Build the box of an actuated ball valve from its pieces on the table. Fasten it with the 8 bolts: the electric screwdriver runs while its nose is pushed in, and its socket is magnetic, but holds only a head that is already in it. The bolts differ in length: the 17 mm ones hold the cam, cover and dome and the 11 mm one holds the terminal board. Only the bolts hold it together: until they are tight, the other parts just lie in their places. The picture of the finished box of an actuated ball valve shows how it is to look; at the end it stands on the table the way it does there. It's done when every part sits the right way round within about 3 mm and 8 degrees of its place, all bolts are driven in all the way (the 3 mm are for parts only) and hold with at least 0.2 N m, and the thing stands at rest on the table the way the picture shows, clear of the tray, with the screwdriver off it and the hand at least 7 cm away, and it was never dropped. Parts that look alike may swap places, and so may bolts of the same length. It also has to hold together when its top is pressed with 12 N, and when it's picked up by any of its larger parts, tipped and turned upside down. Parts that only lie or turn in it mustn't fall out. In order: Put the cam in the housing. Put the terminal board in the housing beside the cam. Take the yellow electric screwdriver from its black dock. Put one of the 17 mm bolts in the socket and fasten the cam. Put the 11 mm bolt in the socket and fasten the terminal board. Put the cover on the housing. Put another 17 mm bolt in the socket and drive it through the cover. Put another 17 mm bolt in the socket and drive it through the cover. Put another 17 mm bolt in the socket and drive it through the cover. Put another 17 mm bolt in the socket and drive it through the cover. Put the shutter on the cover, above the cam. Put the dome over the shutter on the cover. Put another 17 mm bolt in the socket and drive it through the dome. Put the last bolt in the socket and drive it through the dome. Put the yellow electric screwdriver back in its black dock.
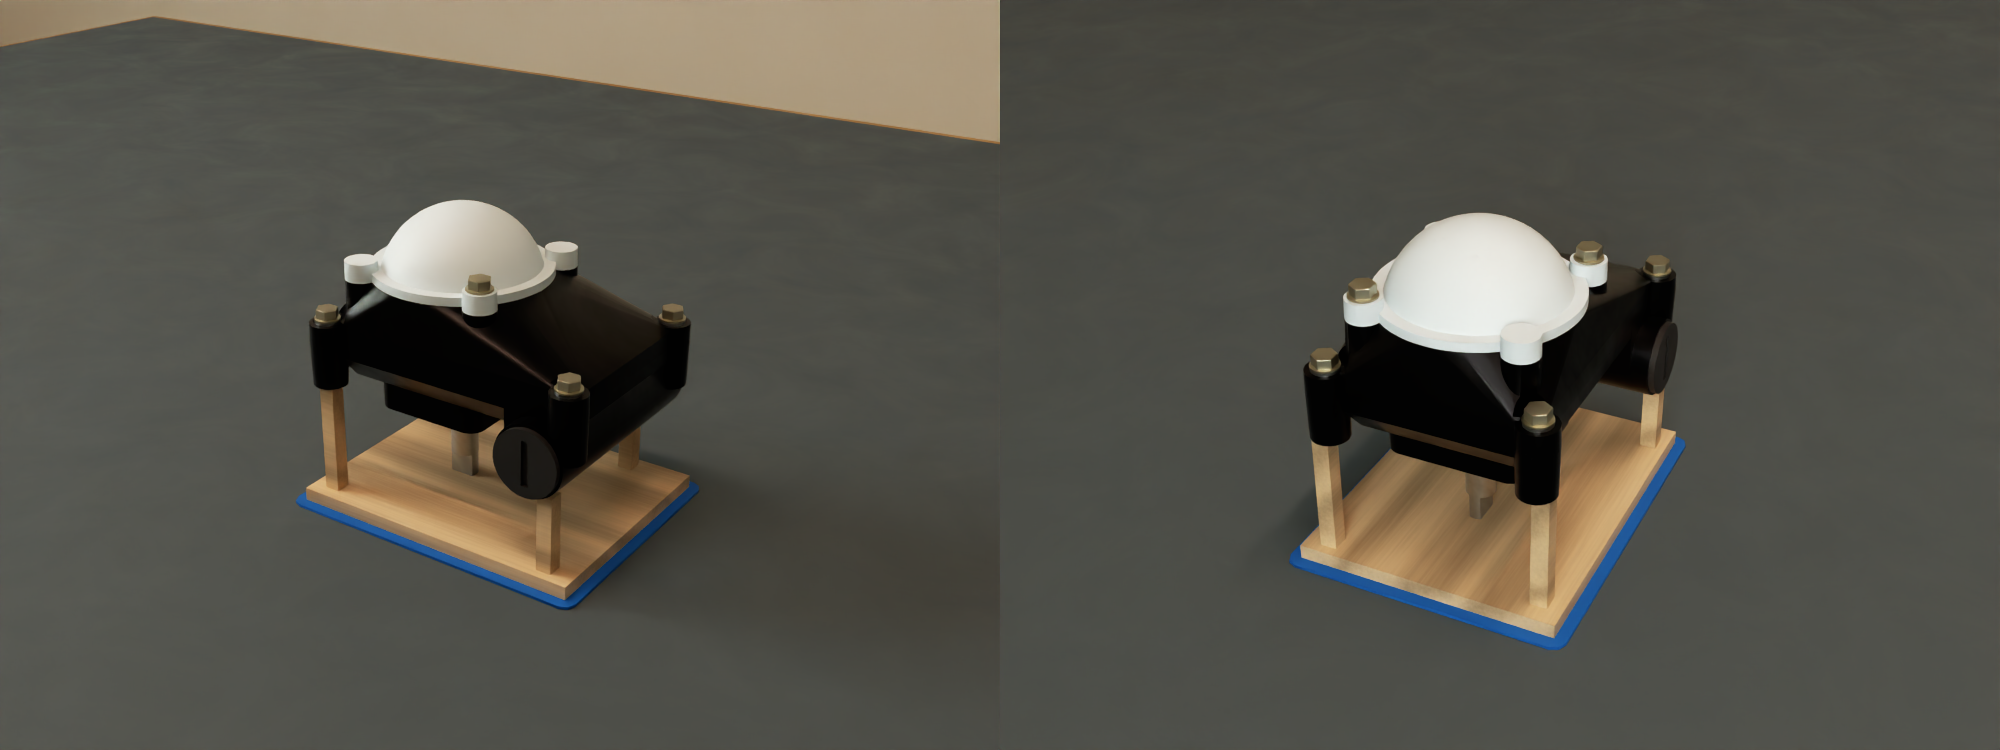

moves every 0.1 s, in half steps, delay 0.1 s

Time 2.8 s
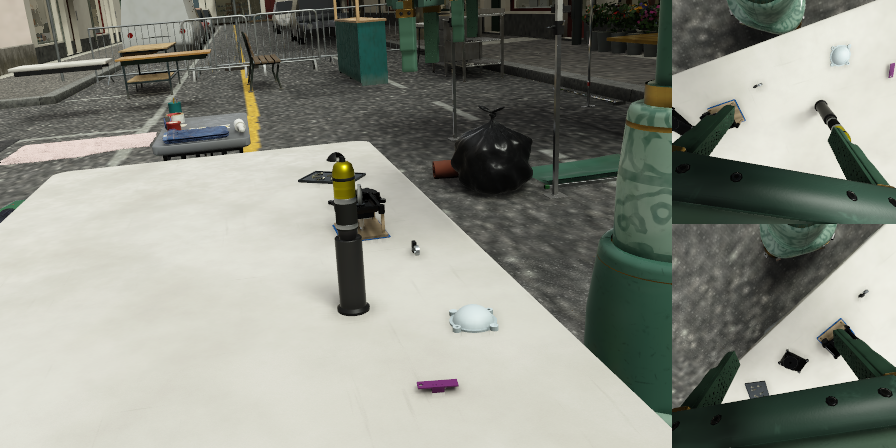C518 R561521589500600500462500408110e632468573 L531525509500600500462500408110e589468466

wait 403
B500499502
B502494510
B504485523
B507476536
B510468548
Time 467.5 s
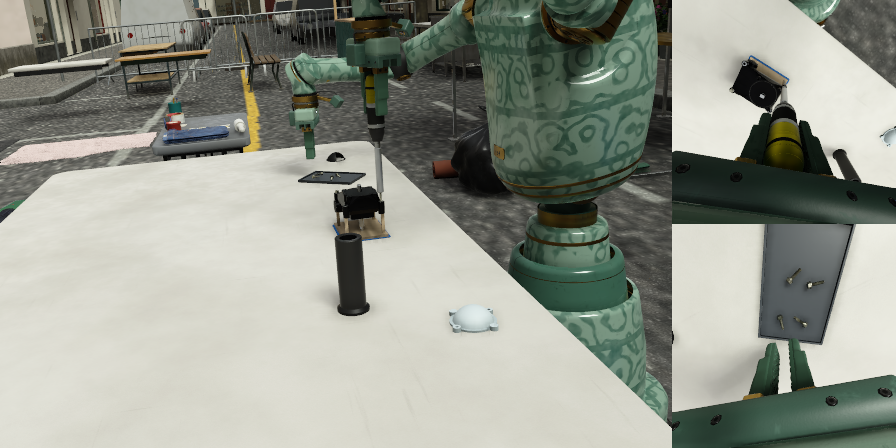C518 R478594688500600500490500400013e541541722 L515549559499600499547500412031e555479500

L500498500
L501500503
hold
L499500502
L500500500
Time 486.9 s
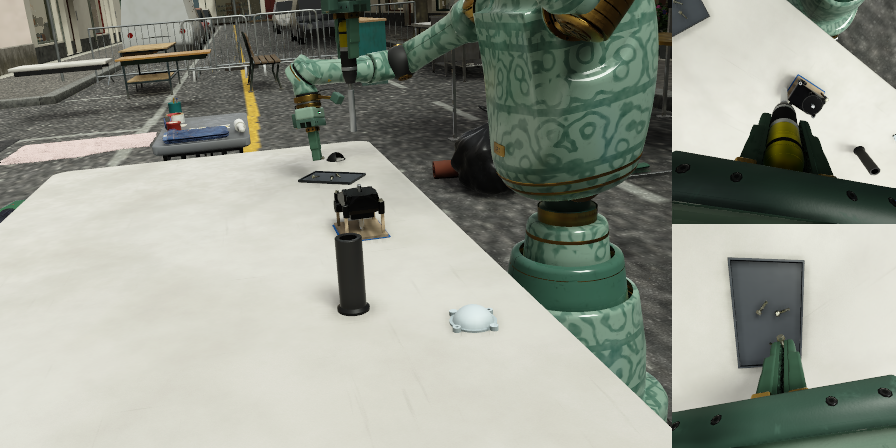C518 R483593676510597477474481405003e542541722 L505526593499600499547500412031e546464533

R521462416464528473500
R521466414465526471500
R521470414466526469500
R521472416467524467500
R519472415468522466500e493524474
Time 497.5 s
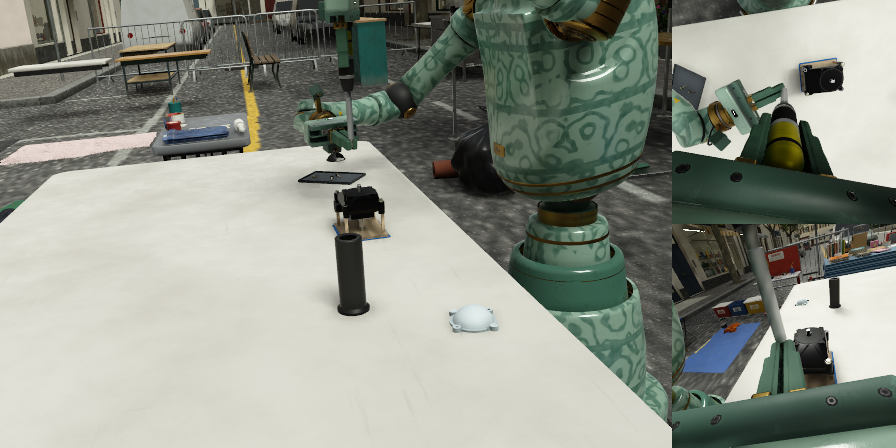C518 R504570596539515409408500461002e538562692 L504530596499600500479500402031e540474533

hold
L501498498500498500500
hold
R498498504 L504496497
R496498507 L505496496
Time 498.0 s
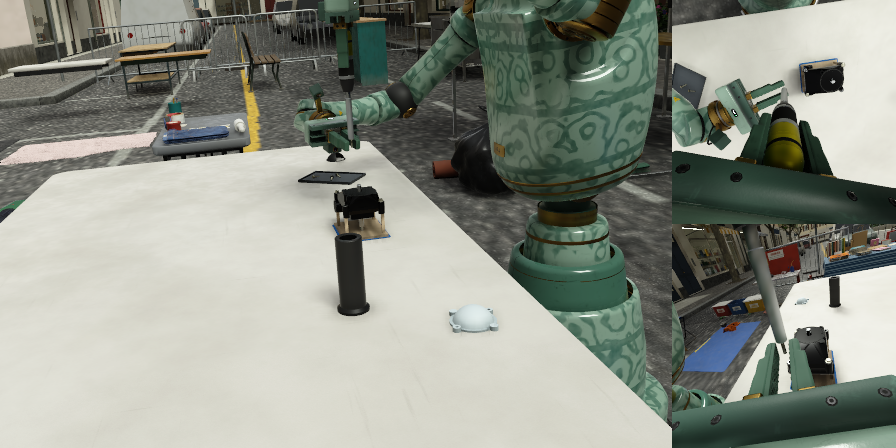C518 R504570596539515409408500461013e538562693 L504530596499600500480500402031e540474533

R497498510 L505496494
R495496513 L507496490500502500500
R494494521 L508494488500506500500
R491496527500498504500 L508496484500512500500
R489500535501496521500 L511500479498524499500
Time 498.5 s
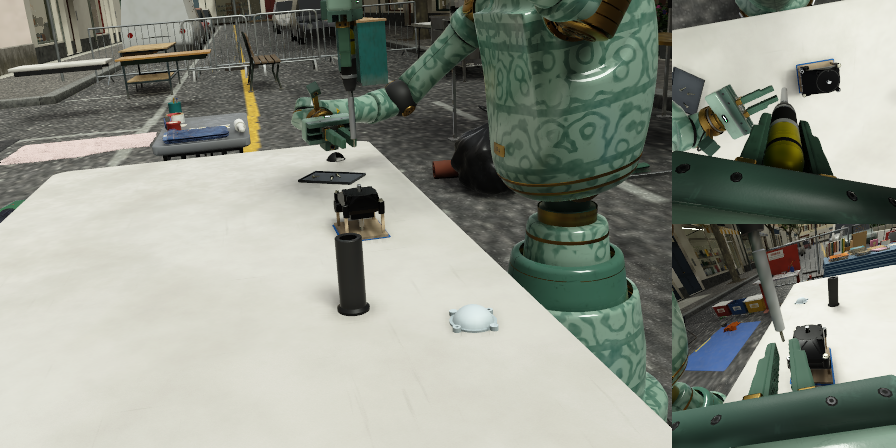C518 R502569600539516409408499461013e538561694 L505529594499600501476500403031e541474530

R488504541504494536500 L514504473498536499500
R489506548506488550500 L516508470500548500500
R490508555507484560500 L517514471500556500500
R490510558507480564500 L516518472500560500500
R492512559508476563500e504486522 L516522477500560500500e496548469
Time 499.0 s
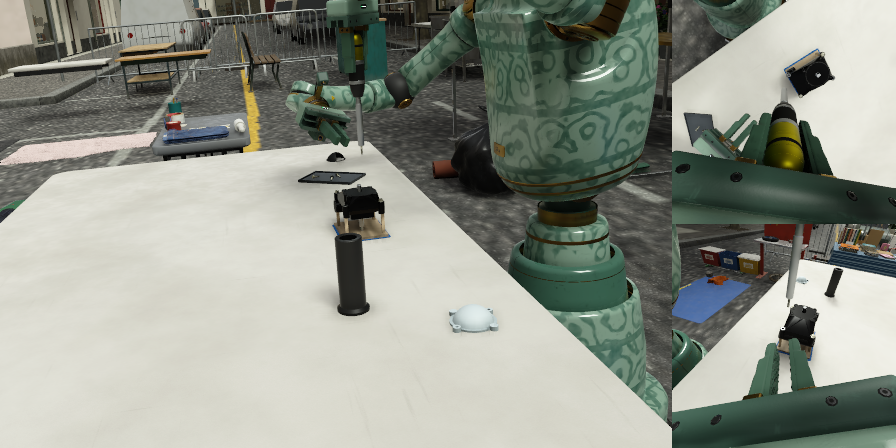C518 R499571613537536414421463451013e538557701 L509533586499600500438500421031e541479522

R490512560511472562500 L515530480500556500500
R490514558511468562503 L512536486500548500500
R491514556510466559500 L505538494498528499500
R490514558512464556500 L502536501498510499500
R488514559515460555496 L501530503
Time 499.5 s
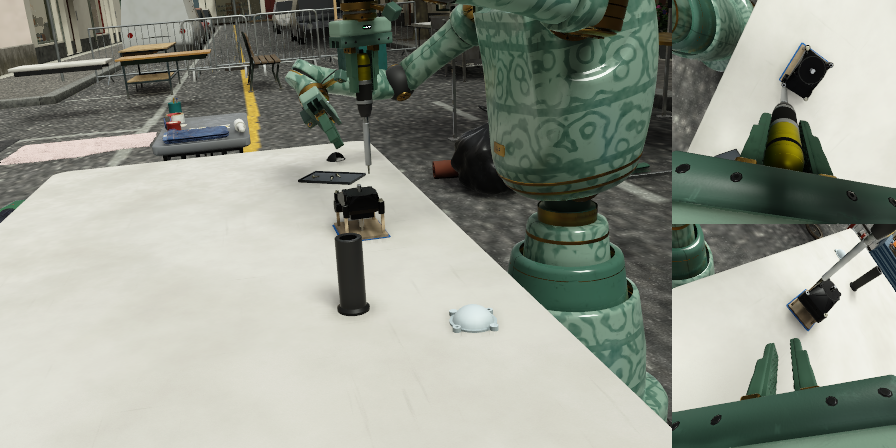C518 R496575629530563428470435430016e539553708 L511542582500600500412500452031e540492515

R489514557514456552500 L502520501
R491516556516452548500e502496510 L501512498
R493520557517450547500 L500506500
R493520557517450545500 L502504501
R492518559519448541500 L503502499
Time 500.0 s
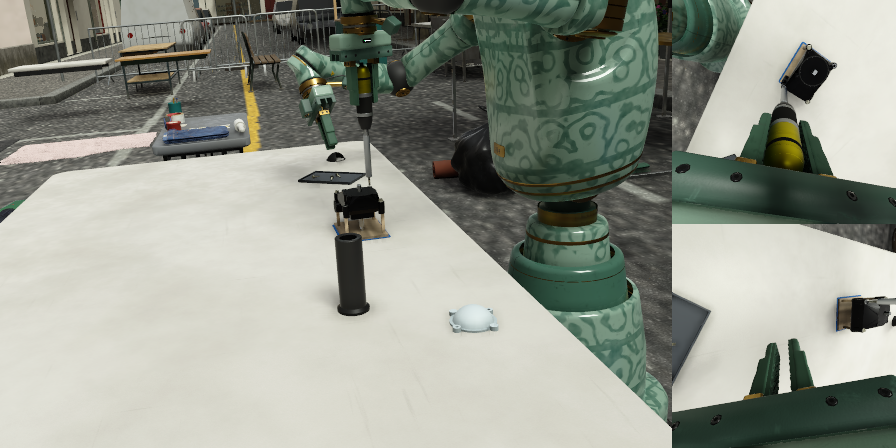C518 R493580645521584450534446423012e539551711 L511547582500600500412500453031e539496515

R490518558523444539500
R491520554525442535500e506504501
R491520552525440531500
R494522551524440528500
R499524546524444523500
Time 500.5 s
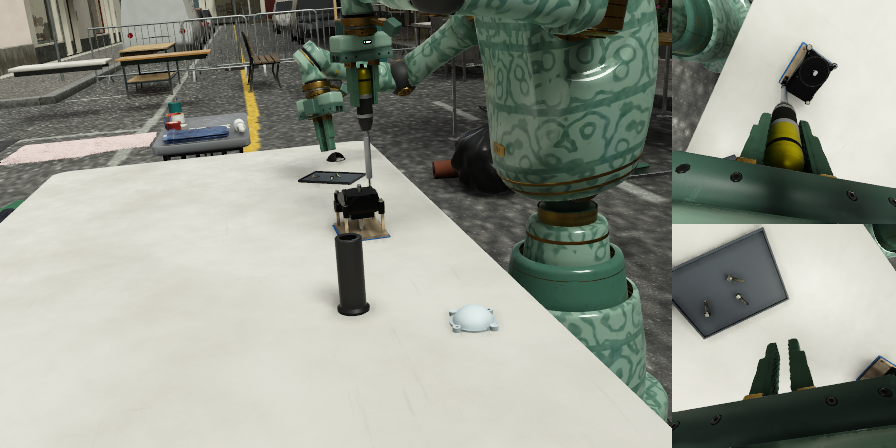C518 R490585661509597478584480449012e541550713 L511548582500600500412500453031e539496515

R501526538524448519500e513518497
R502526528522458514500
R501524516516468508500
R500520509509482505500
R503514504504494502500
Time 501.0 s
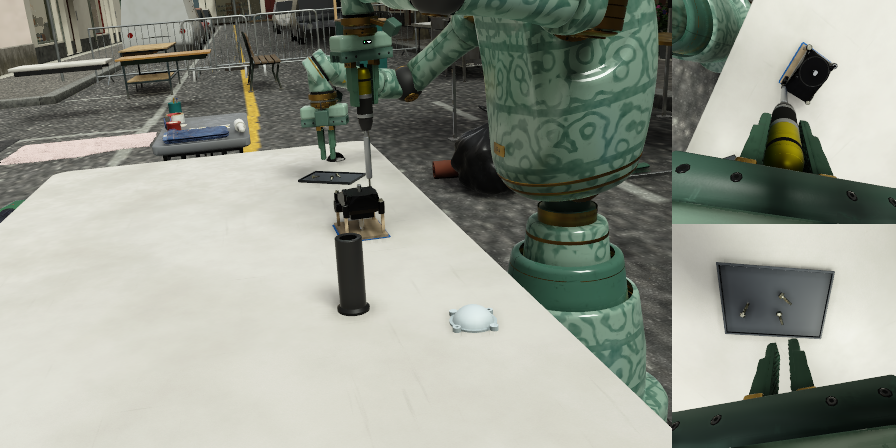C518 R490592669501600498599499486012e544555713 L511548582500600500412500453031e539496515

hold
R503502499
hold
hold
R500498500
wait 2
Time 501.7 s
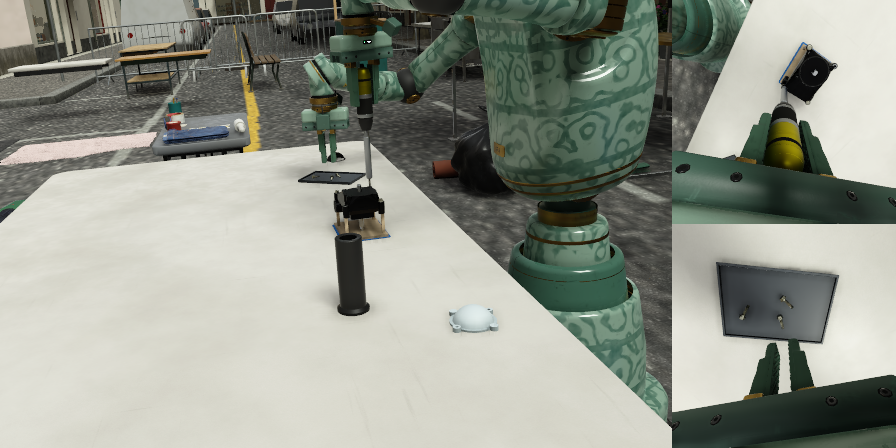C518 R490594669500600499599500487012e545556713 L511548582500600500412500453031e539496515

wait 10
L501500503
L500502504
hold
L503500499
hold
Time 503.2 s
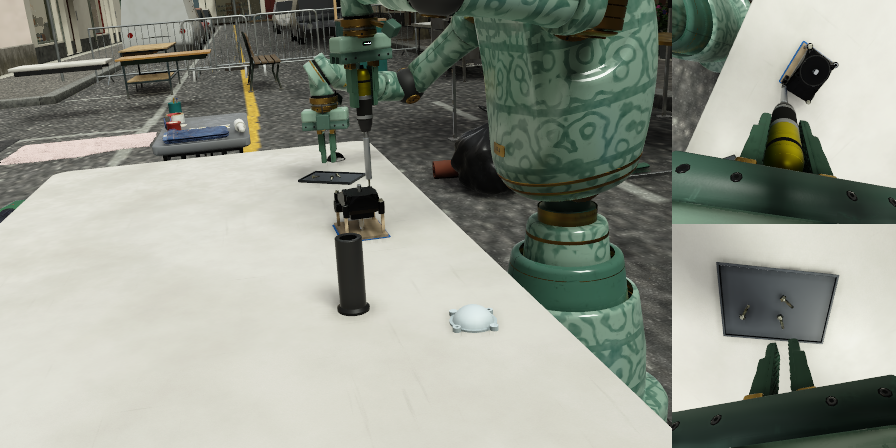C518 R490594669500600499599500486012e545556713 L511548583500600500412500453031e538497516

L504498497
L504498502
hold
L499498502
hold
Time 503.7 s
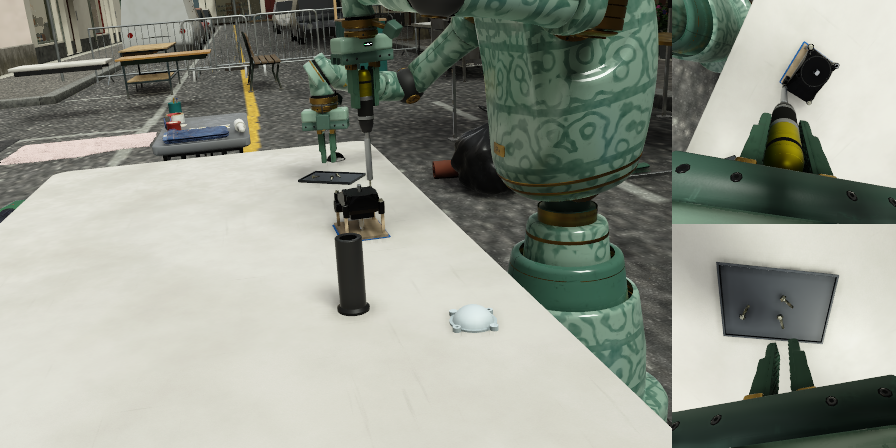C518 R490594669500600499599500486012e545556713 L511549583500600500412500453031e538497516

hold
L503500499
L503502499
L501506498
hold
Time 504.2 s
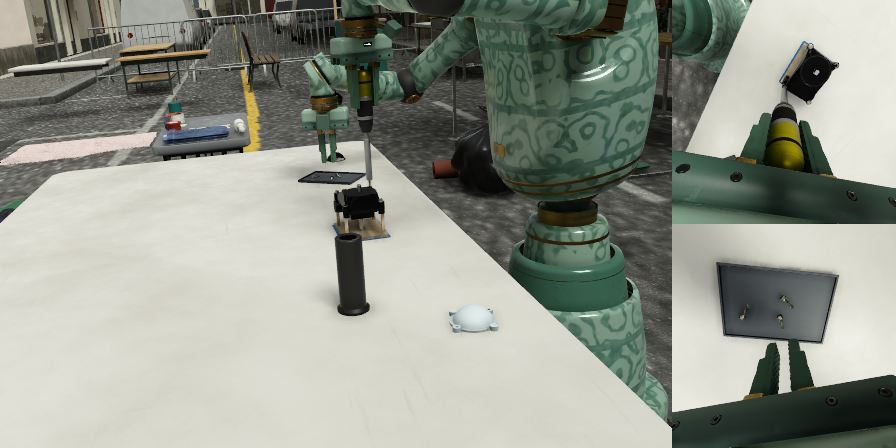C518 R490594669500600499599500486012e545556713 L511549583499600500412500453031e538497515

L500508500
L500508500500500500500
L500496500
hold
hold
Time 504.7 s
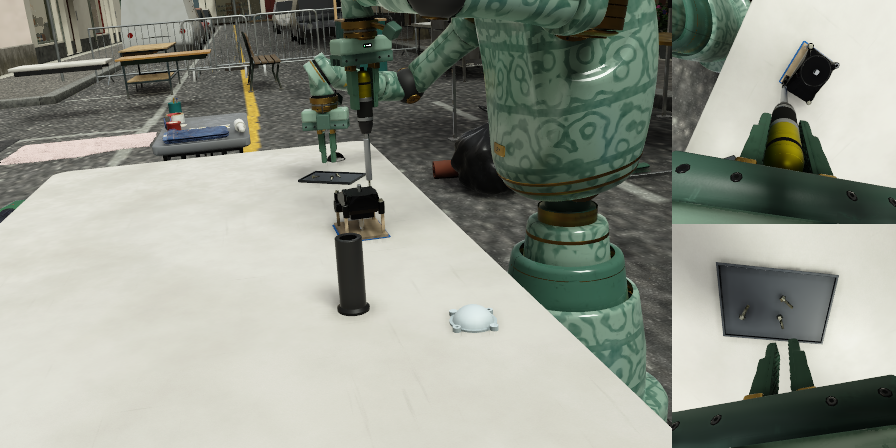C518 R490594669500600499599500486012e545556713 L511549583499600501412500453031e538497515

hold
hold
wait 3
L502496501
hold
L501496498
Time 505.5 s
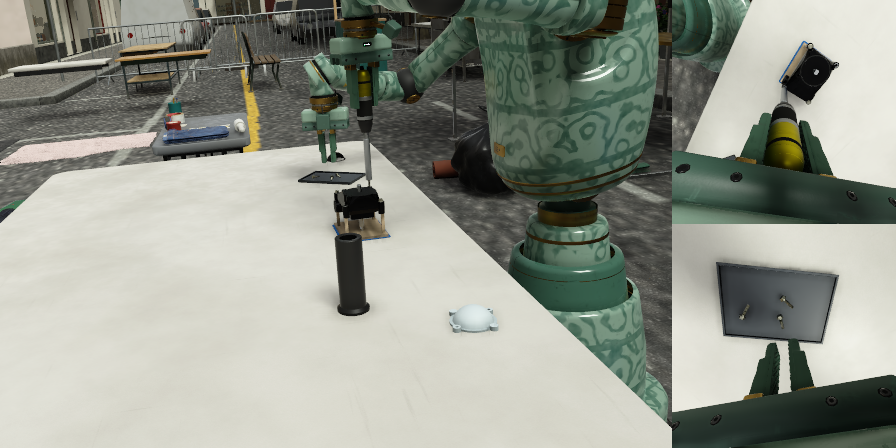C518 R490594669500600499599500486012e545556713 L511549583500600500412500453031e538497516

hold
L502498501
hold
L501500503
L500500500
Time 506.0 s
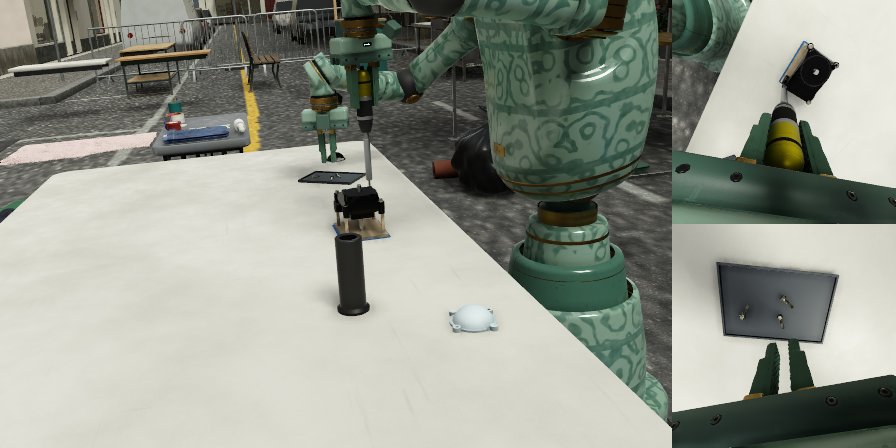C518 R490594669500600499599500486012e545556713 L511549583500600501412500453031e538497515

L499500497
hold
L501500498
L503500499
L503502499
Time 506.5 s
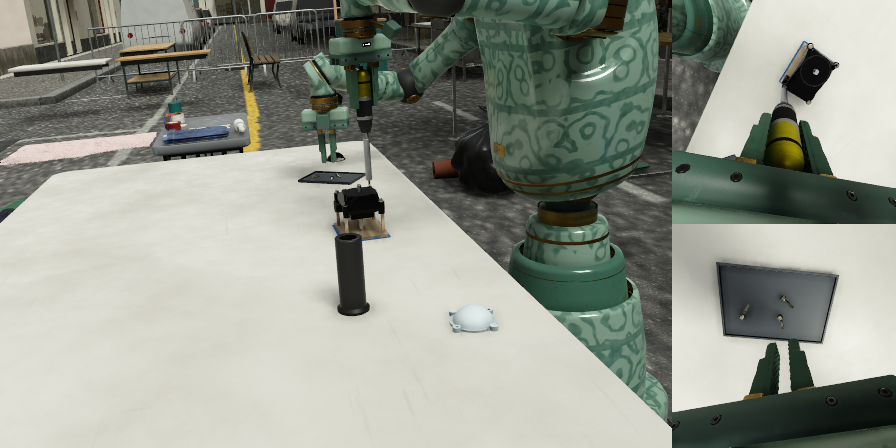C518 R490594669500600499599500486012e545556713 L511549583500600501412500453031e539497515

L502504501
L500506500
L500508500
L501508498
L500498500
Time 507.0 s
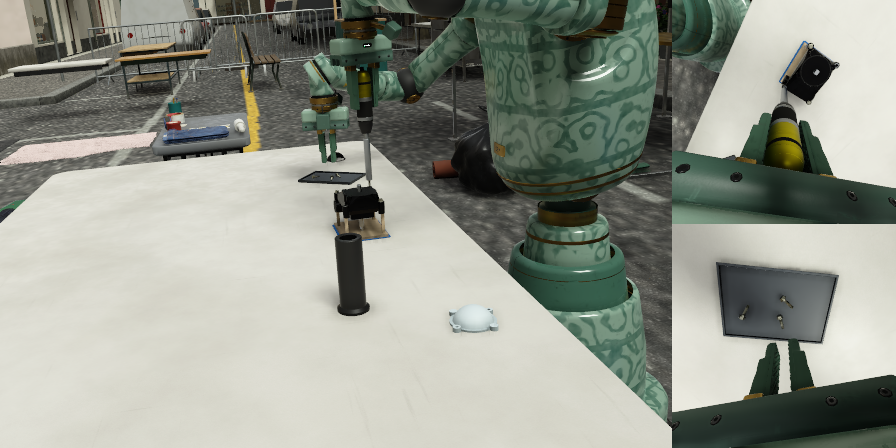C518 R490594669500600499599500486012e545556713 L511549583500600501412500453031e539497515

L500496500
hold
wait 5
L502498501
L502500501
L502502501502500501500
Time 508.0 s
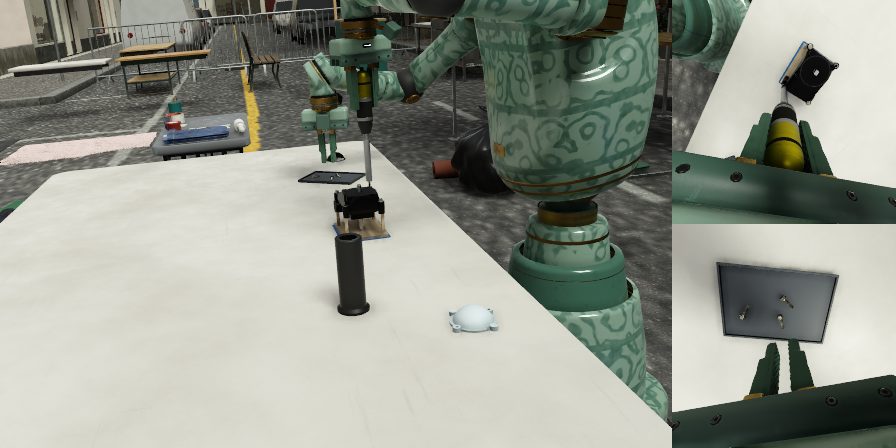C518 R490594669500600499599500486012e545556713 L511549583500600500412500453031e538497515

L501504498
L501504498
L502504501
L502502501
L500500500
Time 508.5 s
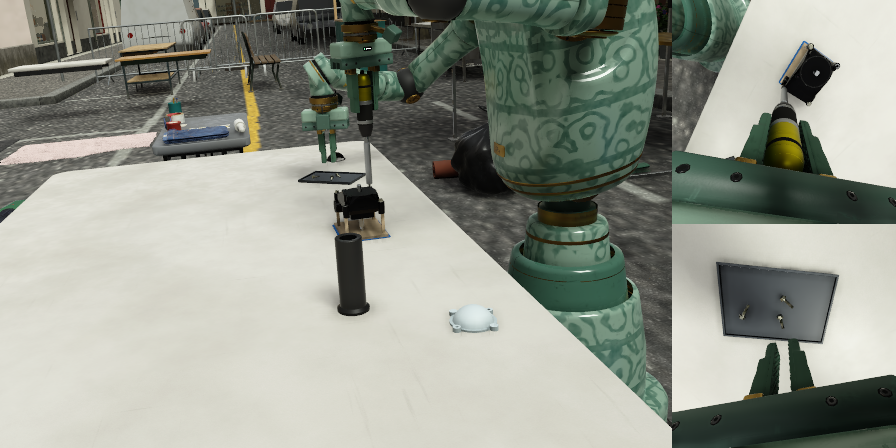C518 R490594669500600499599500486012e545556713 L511551582500600501412500453031e539498515

hold
L502498501
L504500502
hold
hold
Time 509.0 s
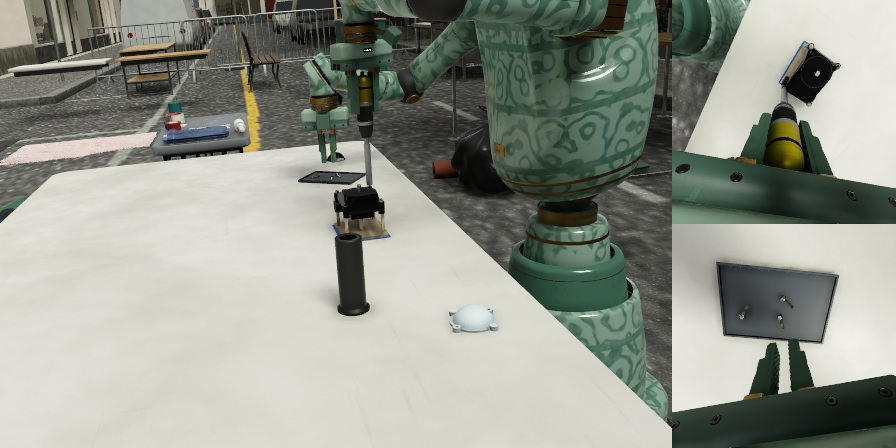C518 R490594669500600499599500486012e545556713 L511551582499600501412500453031e538499515

L499498502
hold
hold
hold
hold
hold
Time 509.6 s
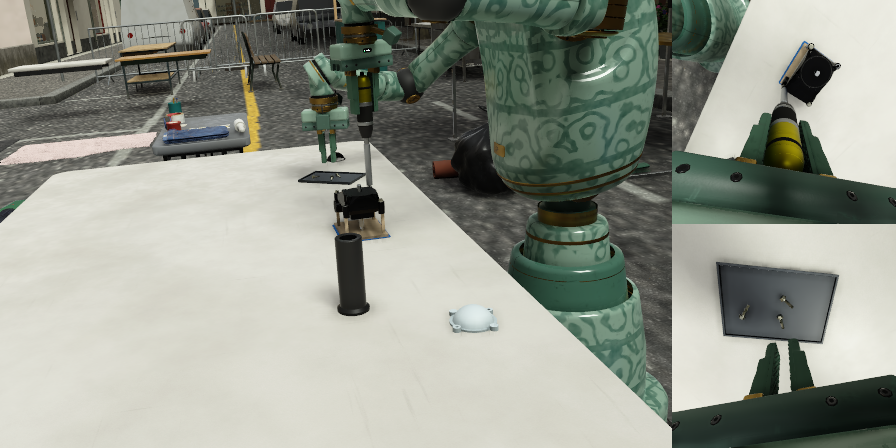C518 R490594669500600499599500486012e545556713 L511551583500600500412500453031e538498515

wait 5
L503498499
L504498500
L504500502
L503500504
L500500504
L498500504
